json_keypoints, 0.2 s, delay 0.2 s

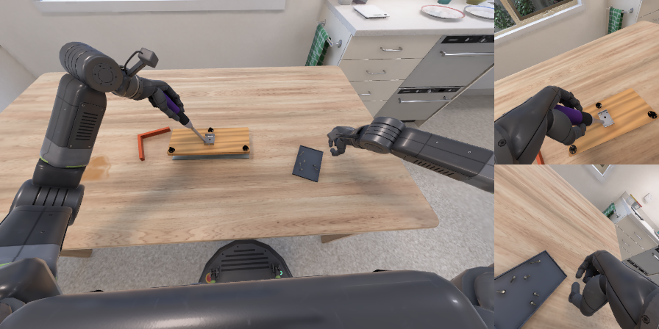R 469 -345 56, 0 1 -100, 99 -11 0, 1, tips 18 35 107, 18 59 107, 6 43 74, -10 40 66, -22 39 59. L 537 189 195, -9 -34 -94, -100 1 10, 23, tips 15 -27 123, 24 -66 125, 6 -65 124, -10 -43 56, -22 -41 51. Base. Head -3 53. Camera 108 -5 555, 53 -4 -85, -6 -100 0
{"right": {"points": [469.2, -345.6, 176.5, 458.6, -343.8, 56.5, 479.6, -346.1, 56.4], "thumb": [17.7, 34.9, 106.7], "index": [18.2, 59.1, 107.5], "middle": [6.2, 43.1, 74.1], "ring": [-10.0, 40.5, 65.6], "little": [-21.6, 38.7, 59.3]}, "left": {"points": [548.4, 229.7, 306.9, 515.7, 189.4, 196.6, 558.5, 189.1, 192.4], "thumb": [15.5, -27.2, 123.4], "index": [24.1, -65.6, 124.7], "middle": [5.9, -64.9, 124.3], "ring": [-10.1, -42.7, 56.0], "little": [-21.9, -41.5, 50.9]}, "base": [0.0, 0.0, 0.000], "head": [-0.059, 0.922]}

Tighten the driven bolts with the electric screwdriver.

{"right": {"points": [469.0, -345.8, 176.5, 458.8, -344.0, 56.5, 479.2, -346.3, 56.5], "thumb": [17.7, 35.0, 106.7], "index": [18.2, 58.7, 108.1], "middle": [6.1, 43.0, 74.2], "ring": [-10.0, 40.6, 65.4], "little": [-21.5, 38.6, 59.3]}, "left": {"points": [548.0, 234.1, 330.1, 522.7, 193.6, 219.1, 550.6, 193.3, 216.4], "thumb": [17.6, -48.9, 116.3], "index": [22.5, -55.1, 121.6], "middle": [5.4, -55.5, 120.7], "ring": [-10.1, -42.3, 55.9], "little": [-21.5, -41.4, 51.1]}}
